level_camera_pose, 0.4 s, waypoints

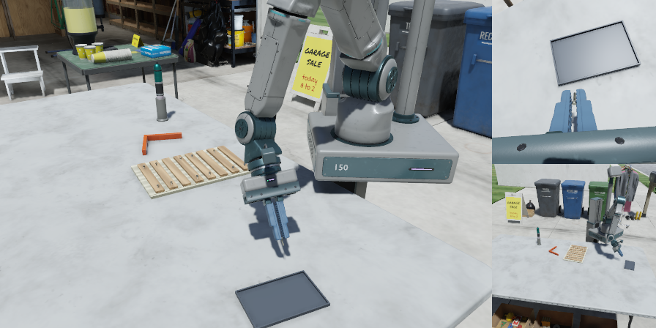R 69 482 659, 22 78 -59, -96 9 -25, 6. Base. Camera 556, 0 44 90, 100 0 0
R517621415522578441404509475006 B500500500

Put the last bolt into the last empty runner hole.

R497620450511593465401507486000
